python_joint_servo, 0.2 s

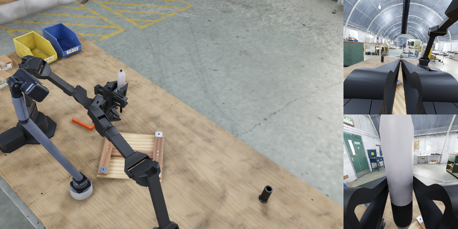R joints 85 24 53 -86 72 -104, 297 42 447, 97 23 0, 23 -97 0, 32. L joints 48 4 130 138 62 32, 279 52 242, 10 -99 14, -99 -9 4, 2. Camera -453 -778 1339, 59 43 -69, 66 -74 10
right.servo_j([1.488, 0.413, 0.931, -1.501, 1.265, -1.808])
right.gripper.move(0.032)
left.servo_j([0.829, 0.070, 2.276, 2.403, 1.085, 0.551])
left.gripper.move(0.002)

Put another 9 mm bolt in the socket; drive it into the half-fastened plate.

right.gripper.move(0.021)
left.servo_j([0.833, 0.070, 2.264, 2.405, 1.074, 0.555])
left.gripper.move(0.000)
